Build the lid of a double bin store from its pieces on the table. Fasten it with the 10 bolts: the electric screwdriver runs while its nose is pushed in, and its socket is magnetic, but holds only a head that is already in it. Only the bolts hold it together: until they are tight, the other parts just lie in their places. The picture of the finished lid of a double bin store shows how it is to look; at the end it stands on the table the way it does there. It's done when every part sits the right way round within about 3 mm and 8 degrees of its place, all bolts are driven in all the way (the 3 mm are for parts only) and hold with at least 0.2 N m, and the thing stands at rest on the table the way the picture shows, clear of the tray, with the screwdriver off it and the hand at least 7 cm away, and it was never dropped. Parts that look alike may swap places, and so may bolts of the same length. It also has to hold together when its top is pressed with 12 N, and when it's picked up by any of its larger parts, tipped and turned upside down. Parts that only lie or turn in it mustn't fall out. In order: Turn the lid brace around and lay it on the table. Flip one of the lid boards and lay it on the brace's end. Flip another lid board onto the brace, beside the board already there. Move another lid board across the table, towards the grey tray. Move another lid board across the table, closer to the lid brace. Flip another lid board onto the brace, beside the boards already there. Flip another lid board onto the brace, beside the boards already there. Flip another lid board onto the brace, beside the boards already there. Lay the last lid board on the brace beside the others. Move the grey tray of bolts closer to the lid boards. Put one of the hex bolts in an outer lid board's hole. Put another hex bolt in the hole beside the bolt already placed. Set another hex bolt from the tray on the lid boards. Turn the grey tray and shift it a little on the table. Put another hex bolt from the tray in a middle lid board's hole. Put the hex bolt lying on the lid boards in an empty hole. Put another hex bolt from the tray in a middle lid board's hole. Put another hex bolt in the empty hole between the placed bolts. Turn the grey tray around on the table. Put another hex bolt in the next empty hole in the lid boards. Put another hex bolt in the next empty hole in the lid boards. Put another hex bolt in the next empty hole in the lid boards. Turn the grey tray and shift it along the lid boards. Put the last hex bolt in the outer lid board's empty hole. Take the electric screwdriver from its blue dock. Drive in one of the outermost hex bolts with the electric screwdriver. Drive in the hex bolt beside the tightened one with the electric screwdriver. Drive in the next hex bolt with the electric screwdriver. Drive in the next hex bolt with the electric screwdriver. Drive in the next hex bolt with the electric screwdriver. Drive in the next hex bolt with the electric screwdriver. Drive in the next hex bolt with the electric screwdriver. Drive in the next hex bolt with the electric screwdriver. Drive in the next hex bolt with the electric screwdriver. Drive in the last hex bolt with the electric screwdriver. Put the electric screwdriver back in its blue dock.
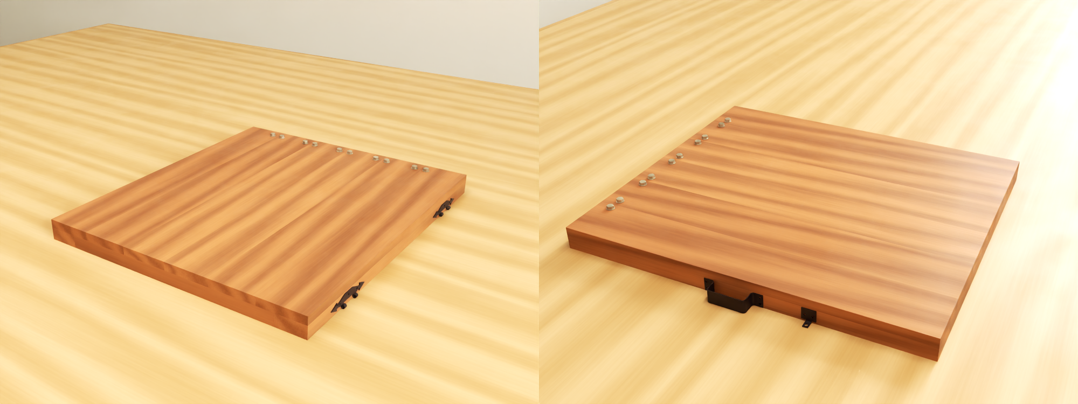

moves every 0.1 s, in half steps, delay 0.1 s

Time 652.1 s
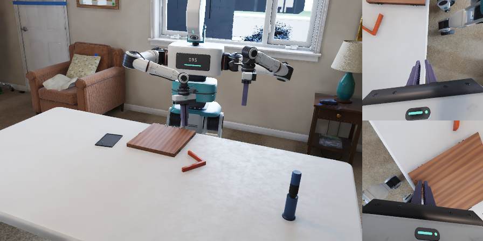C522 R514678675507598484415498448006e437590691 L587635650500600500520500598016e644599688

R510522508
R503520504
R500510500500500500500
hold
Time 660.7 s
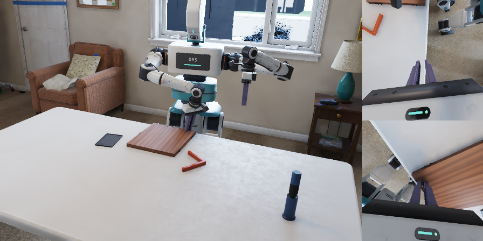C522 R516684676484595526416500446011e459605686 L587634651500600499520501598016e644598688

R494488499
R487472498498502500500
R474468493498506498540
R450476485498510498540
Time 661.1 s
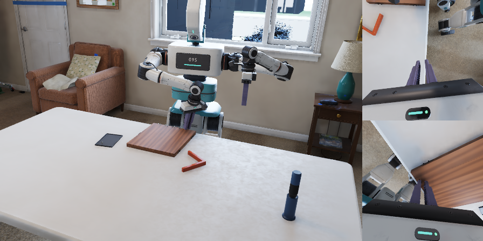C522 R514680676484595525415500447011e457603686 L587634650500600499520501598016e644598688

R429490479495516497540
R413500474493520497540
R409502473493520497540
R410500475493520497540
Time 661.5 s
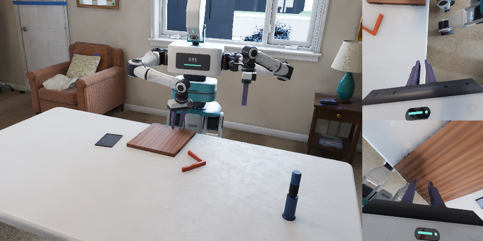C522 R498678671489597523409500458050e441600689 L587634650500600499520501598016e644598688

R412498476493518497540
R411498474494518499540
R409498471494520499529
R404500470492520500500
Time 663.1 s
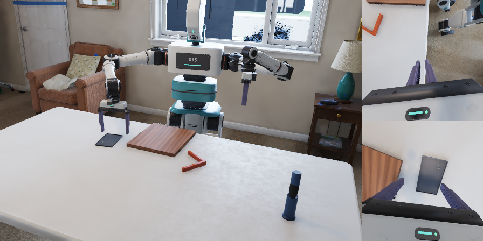C522 R417679647500600503401500517126e403600719 L587634650500600499520501598016e644598688

R469500490496506503500
R489502496
hold
hold
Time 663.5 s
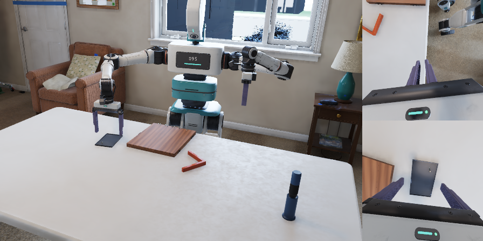C522 R411679645499600501402499520126e403599719 L587634650500600499520501598016e645598688

hold
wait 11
R500504498
R500512498
R498524500500502500500
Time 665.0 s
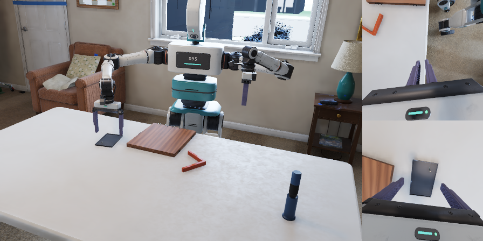C522 R411679645499600501402499520126e403600719 L587634650500600499520501598016e645597688

R498534500
R500534500
R500528500
R500520498
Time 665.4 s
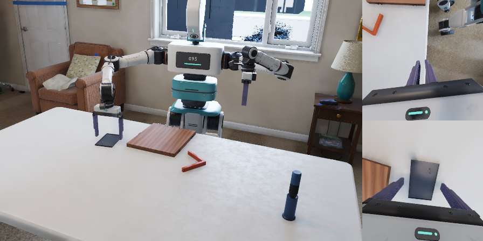C522 R411686645499600501402499521126e404602718 L587634650500600499520501598016e645597688

R500514500
hold
R500502500
R500500500500500500460
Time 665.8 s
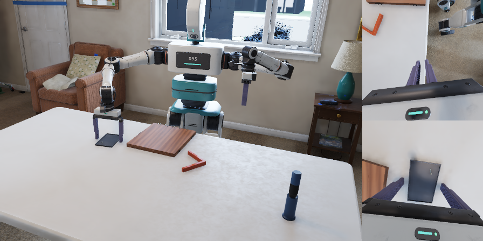C522 R411689645499600501402499521126e404604718 L587634650500600499520501598016e645597688

R500500500500500500460
R500500500500500500460
hold
R500500500500500500466
hold
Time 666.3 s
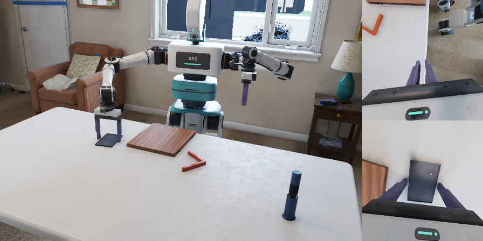C522 R411689645499600501402499521096e404604717 L587634650500600499520501598016e645597688

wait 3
R500496500
R498490498
R498474498
R500456498
R504454497
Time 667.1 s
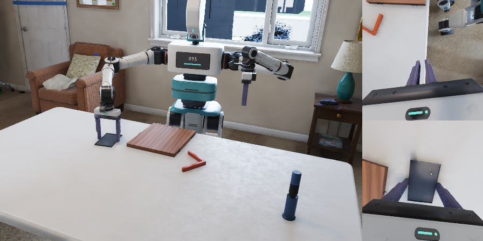C522 R410688645499600501402499521096e404603718 L587634650500600500520500598016e645598688

R502460500
R502474500
hold
hold
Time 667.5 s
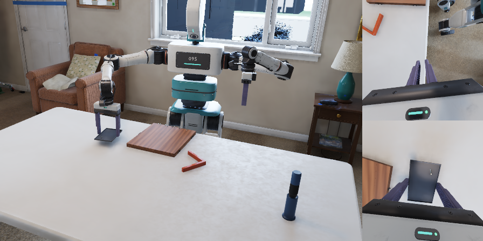C522 R410681645499600501402499521096e403600718 L587634650500600499520501598016e645597688

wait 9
R500492502
R500492510500494500500
R500494520500486500500
R500494541500470500500
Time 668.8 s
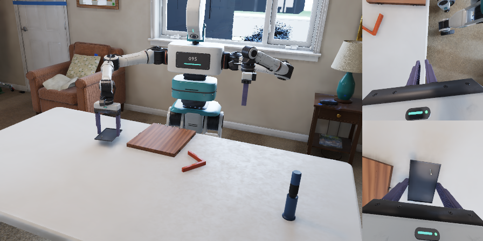C522 R411681646499600501402499518096e402600720 L587634650500600500520501598016e645597688

R502494565500454500500
R503494577502446500500
R503492579502444498500
R506492580502444498500
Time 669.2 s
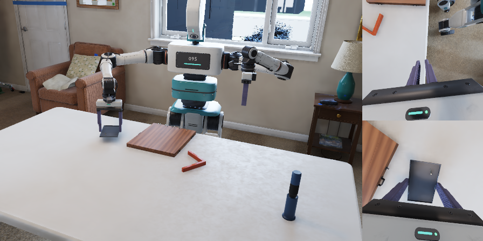C522 R411681660499600500402499482096e395599735 L587634650500600500520501598016e645597688

R507492586502442500500
R506496584502442502500
R505500577502446500500
R502510561502456500500
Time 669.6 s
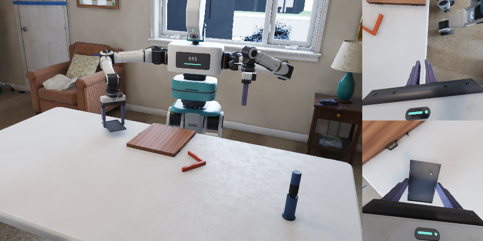C522 R412680677498600500416498445096e391599747 L587634650500600500520501598016e645598688

R501520545502470500500
R501526524502484500500
R502526508
R502520502
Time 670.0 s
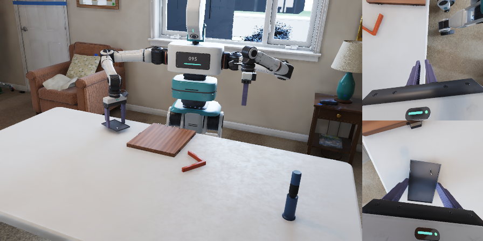C522 R412686687499600500433499426096e390600755 L587634650500600500520501598016e645597688

R502514500500500500530
hold
R500500500
R500500500500500500500
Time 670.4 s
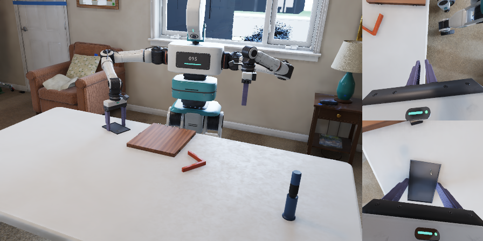C522 R412689687499600500433499426096e390600755 L587634650500600499520501598016e645597688

hold
hold
hold
hold
hold
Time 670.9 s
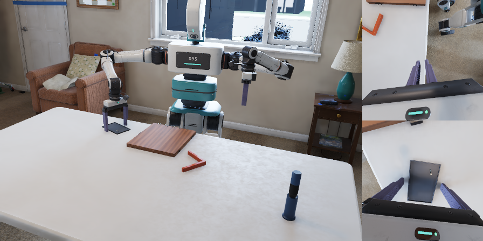C522 R412689687499600500433499426126e390600755 L587634650500600499520501598016e645597688

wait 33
R500496500
R502486500
R502474500
R498458498498500498500
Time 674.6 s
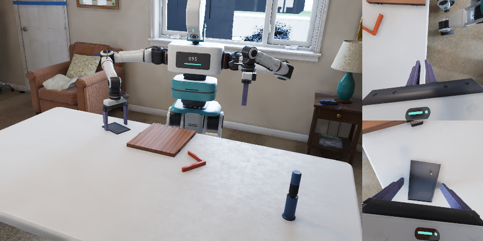C522 R413687687499600500433499426126e390600755 L587634650500600499520501598016e645597688

R495456497494496491460
R493470495488492480460
R493488493482490469460
R492500491476488460500
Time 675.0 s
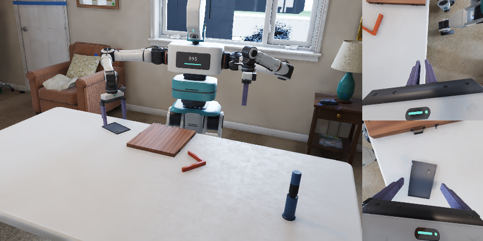C522 R411679686513599492437502422126e389598764 L587634650500600499520501598016e645597688

R489506488470486453500
R489506486468484451460
R487504486468484451460
R485504487468484453460
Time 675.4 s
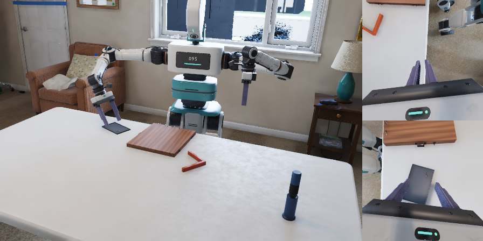C522 R409681683545586476446505416086e390598770 L587634650500600499520501598016e645597688

R488504488469486455460
R490500490471486457500e499526445
R490496492475488464460
R490492492481492477468
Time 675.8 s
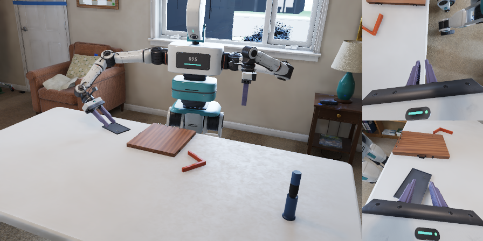C522 R406681681573559467457502410037e390603761 L587635651500600499520501598016e645598688

R496498499489496486500
hold
hold
hold
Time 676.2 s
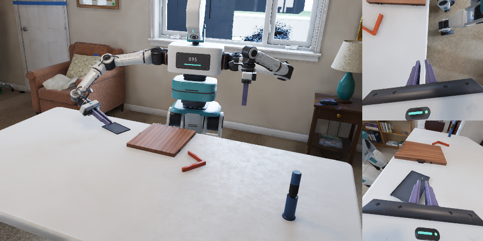C522 R405681681579550465460499409014e390607755 L587634650500600499520501598016e645598688

hold
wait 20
R504502499
R511504496
R524506489
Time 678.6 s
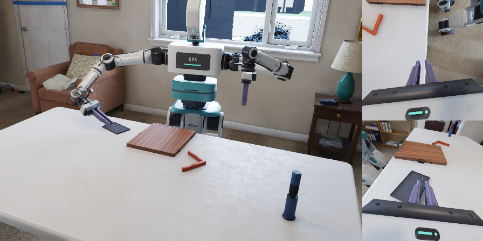C522 R407681680579550465460499409014e390607755 L587634650500600499520501598016e645598688

R538508484
R544512483502500500500
R539516482
R528518486
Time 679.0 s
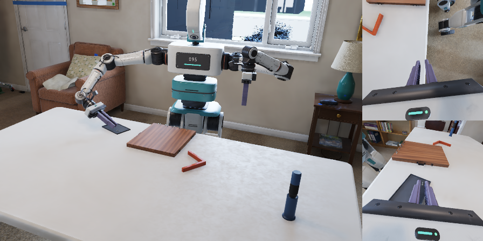C522 R414683677579550465460500408014e390607755 L587634650500600499520501598016e645598688

R515516493
R507514497
R504510497
R502506498
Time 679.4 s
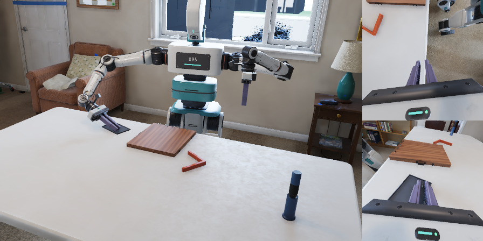C522 R418687675579550465460500409014e391609753 L587634650500600499520501598016e645598688

R500502500
hold
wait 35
R500502500500498500486
hold
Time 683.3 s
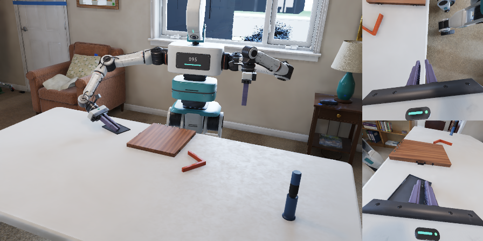C522 R417687675579550465460500408014e391609753 L587634650500600499520501598016e645598688

hold
hold
hold
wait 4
R500494500
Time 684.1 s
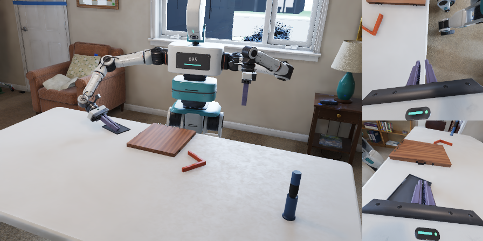C522 R417687675580550466460500408006e391609753 L587634650500600499520501598016e645598688

R500484502
R510470500500500502500
R524460497501500506500
R544460497504500509500
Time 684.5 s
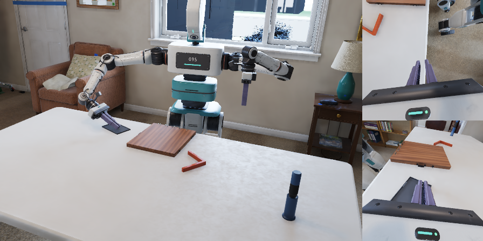C522 R419682676579551466460500408006e390607755 L587634650500600499520501598016e645598688

R563464500507500513500
R579470499507500517500
R587472497508500519500
R591472498510500520500
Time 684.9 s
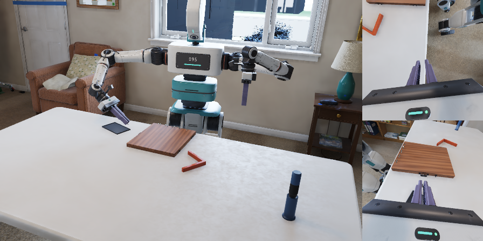C522 R436674675571564469460500408006e389601764 L587634650500600499520501598016e645598688

R594472502510500520500e499484494
R592474502508500521500
R588476501510500518500
R584480502510500518500
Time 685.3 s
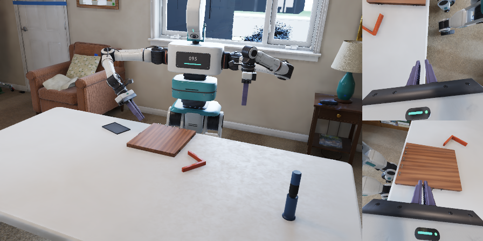C522 R454669675560575473460499408006e389598763 L587634650500600499520501598016e645597688

R582488502510500518500
R586500502508500519500e512486414
R594512500508500521500
R598516499510502520500
